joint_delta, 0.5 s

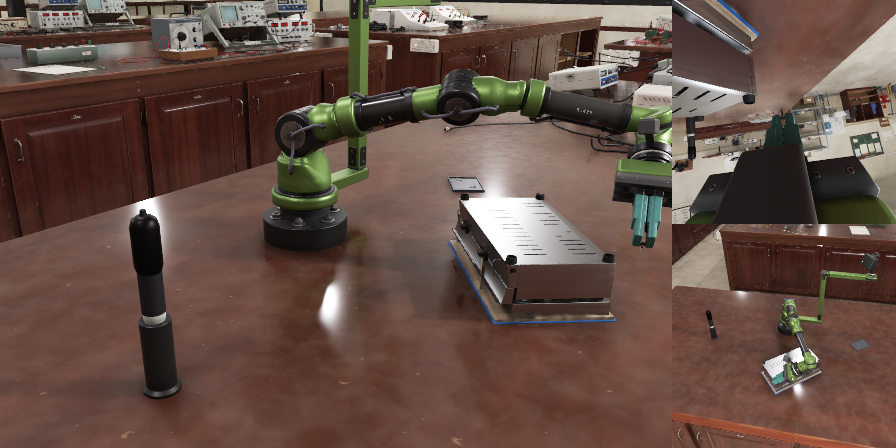R joints -12 70 28 34 -117 115 -112, 617 32 143, 21 -79 -58, 97 26 0, 6. Camera 789 -906 479, -58 74 -35, 79 62 0

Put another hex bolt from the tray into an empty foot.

R507502512507491497507494
